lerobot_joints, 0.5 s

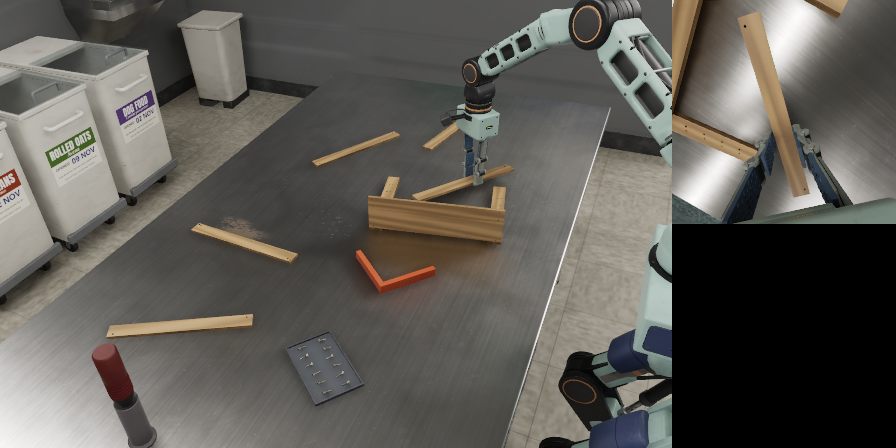R joints 40 53 7 74 -6 54 -84, 518 -353 42, -2 2 -100, 79 -61 -2, 30. Torso joints 302. Base. Camera 194 940 859, 40 -70 -59, -89 -46 -6
{"j1.pos": 39.9, "j2.pos": 53.3, "j3.pos": 6.7, "j4.pos": 73.8, "j5.pos": -6.4, "j6.pos": 54.5, "j7.pos": -84.2, "grip.pos": 22, "t1.pos": 301.8, "forward.pos": 0.0, "left.pos": 0.0, "turn_left.pos": 0.0}

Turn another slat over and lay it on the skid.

{"j1.pos": 32.9, "j2.pos": 48.9, "j3.pos": 4.0, "j4.pos": 80.3, "j5.pos": 0.2, "j6.pos": 56.1, "j7.pos": -61.5, "grip.pos": 11, "t1.pos": 301.9, "forward.pos": 0.0, "left.pos": 0.0, "turn_left.pos": 0.0}
